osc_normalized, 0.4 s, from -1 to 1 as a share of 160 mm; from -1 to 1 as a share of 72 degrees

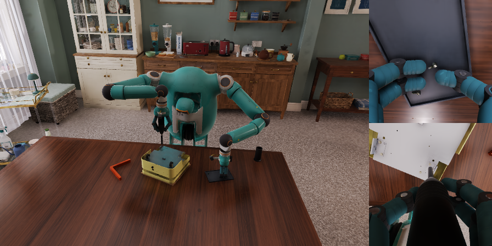R 308 -135 234, -1 -3 -100, 8 -100 3, 21, tips 0 -19 146, 12 21 146, -12 17 147. L 409 234 5, 0 1 -100, -100 3 0, 10, tips 0 14 129, 12 -13 131, -12 -13 131. Base. Camera 1551 108 922, -89 -8 -46, -9 100 1

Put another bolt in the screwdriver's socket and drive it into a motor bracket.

[0.000, 0.000, 0.000, 0.000, 0.000, 0.000, 0.90, 0.000, 0.000, 0.000, 0.000, 0.000, 0.000, 0.000, 0.011, 0.011, -0.001, 0.000, 0.091, 0.000, 0.000, 0.000, 1.00, 0.000, -0.053, -0.031, 0.000, 0.039, -0.020, 0.000, 0.040, -0.019, 0.000, 0.000, 0.000]
